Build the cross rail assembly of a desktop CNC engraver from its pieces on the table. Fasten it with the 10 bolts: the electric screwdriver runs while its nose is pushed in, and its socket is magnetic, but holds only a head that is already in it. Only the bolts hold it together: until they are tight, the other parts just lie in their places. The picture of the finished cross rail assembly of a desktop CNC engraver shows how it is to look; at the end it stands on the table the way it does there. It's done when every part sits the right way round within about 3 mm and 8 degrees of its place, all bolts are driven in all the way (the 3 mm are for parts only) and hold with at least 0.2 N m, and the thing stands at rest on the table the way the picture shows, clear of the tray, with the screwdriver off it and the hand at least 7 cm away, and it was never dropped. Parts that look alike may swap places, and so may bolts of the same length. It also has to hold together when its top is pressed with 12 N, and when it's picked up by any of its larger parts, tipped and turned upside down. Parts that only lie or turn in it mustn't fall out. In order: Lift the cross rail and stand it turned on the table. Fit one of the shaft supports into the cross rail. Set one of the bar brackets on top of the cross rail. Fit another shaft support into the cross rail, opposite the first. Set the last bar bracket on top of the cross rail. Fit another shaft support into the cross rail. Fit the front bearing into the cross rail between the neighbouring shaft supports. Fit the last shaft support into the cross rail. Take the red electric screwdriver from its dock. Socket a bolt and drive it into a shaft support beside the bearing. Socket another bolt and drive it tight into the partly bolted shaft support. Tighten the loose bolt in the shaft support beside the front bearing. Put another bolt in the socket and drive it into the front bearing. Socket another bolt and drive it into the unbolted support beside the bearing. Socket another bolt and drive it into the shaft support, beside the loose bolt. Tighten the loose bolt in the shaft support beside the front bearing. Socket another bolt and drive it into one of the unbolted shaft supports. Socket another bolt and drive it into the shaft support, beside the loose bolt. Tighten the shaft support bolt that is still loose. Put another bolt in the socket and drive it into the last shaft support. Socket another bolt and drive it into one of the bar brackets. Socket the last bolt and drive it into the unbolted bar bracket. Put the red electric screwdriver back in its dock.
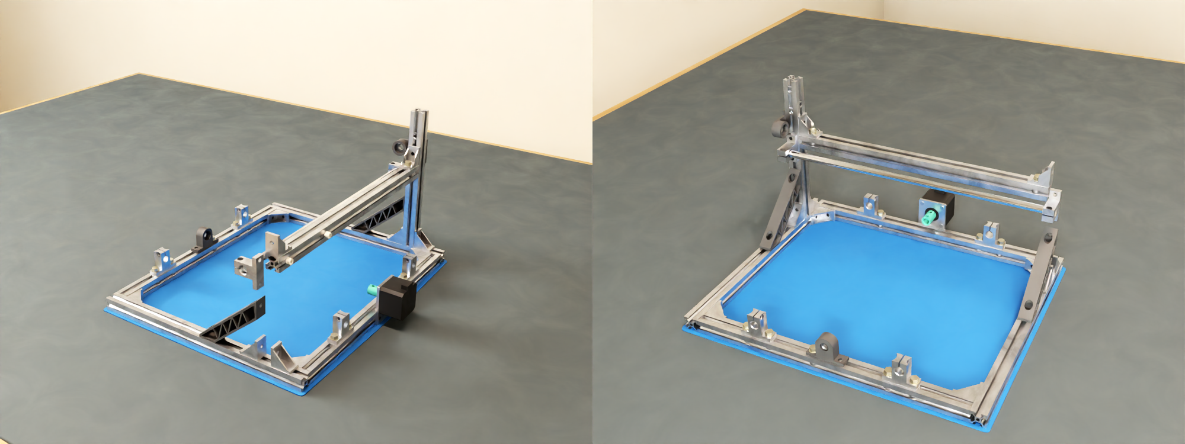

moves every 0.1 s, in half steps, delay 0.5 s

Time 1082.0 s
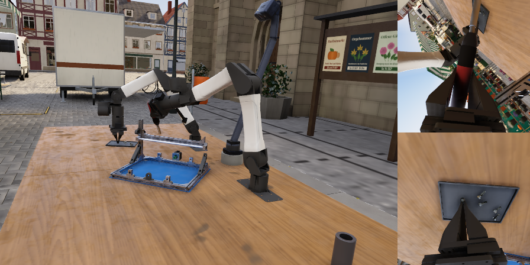C512 R400602626497600500598504520002 L450552581419525553474567430031

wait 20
R506514501
R502504500500500498500
R496494501500500500500
R496482499500500502500
R493470497499500504500
R494462499
R495456497497502505500
R500458500496506503500
R505466505496512501500
R520482510495518497500
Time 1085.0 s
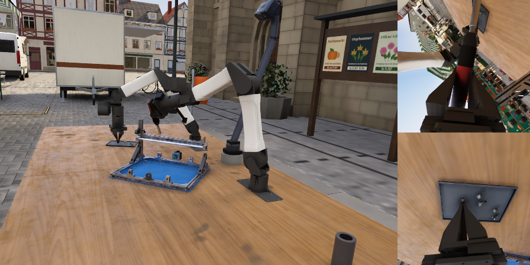C512 R400601626497600500598503520002 L450552581419525553474567430031

R533494514494524493500
R544498514494530491500
R554502516493536487500
R560500516491540487500
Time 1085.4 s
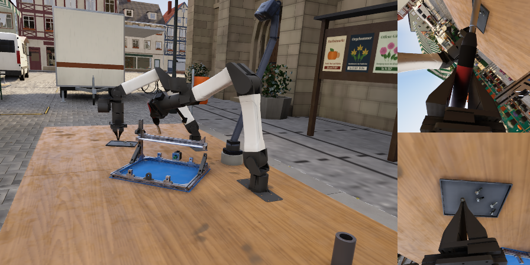C512 R401597627498600499598503517002 L450552581419525553474567430031

R562500516491542486500
R562498514493544485500
R557498511493544485500
R555498509493542485500
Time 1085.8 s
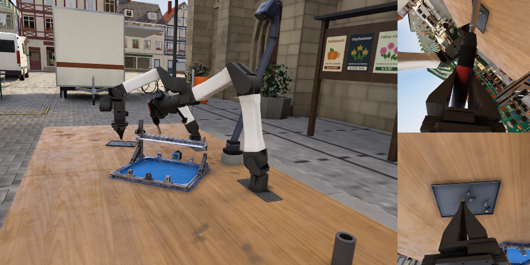C512 R407597629502600496600498502002 L450552581419525553474567430031

R552498506493542485500
R552498504493544485500
R553498499495544485500
R555496499495544485500
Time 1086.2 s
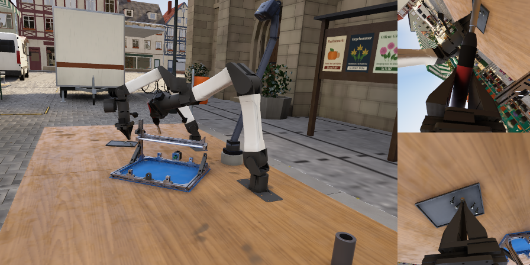C512 R416598631509599490597489478002 L450552581419525553474567430031

R555496497495542485500
R552494496495544485500
R550494496494544483500
R550492494494544483500
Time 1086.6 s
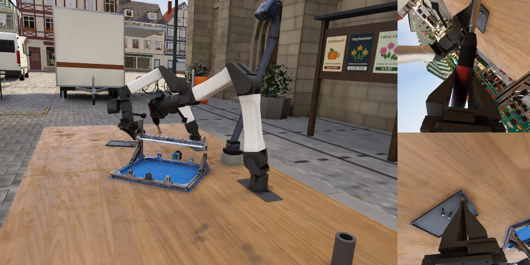C512 R424598632515598484587479455002 L450552581419525553474567430031

R547492492496544482500
R547492490496542482500
R545490491496542482500
R543490489496542480500
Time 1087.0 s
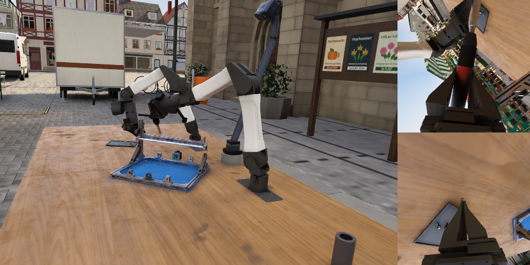C512 R433598631519596477571471436002 L450552581419525553474567430031

R542490487496542480500
R540488484496542480500
R540486484496542480500
R537486482496542480500
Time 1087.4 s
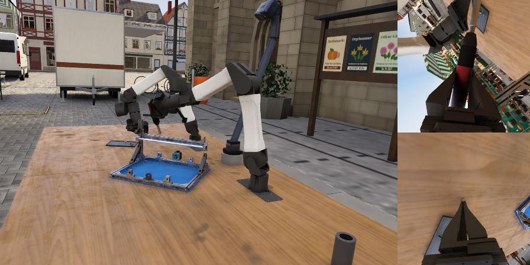C512 R440598630522593471550463422002 L450552581419525553474567430031

R535488481496542478500
R535486481496542478500
R531486481498542478500
R525488483498542480500
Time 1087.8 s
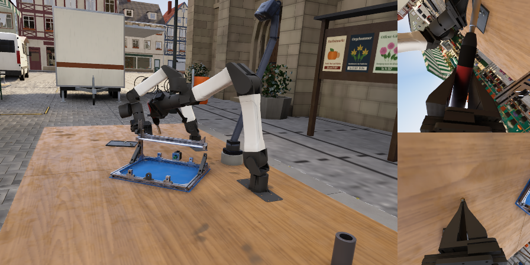C512 R446596628524590463526458413002 L450552581419525553474567430031

R521492483496540480500
R519494482496542480500
R516494480496542480500
R514494481498540482500
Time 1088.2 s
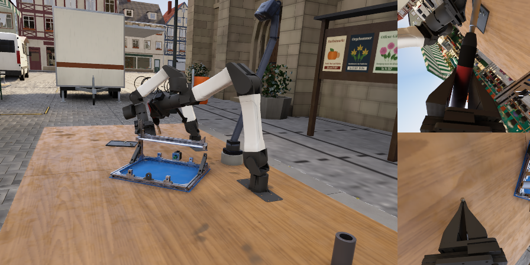C512 R451595625525586456499455411002 L450552581419525553474567430031

R511494482496540482500
R509494484496540480500
R509494484496542478500
R507494484496540478500
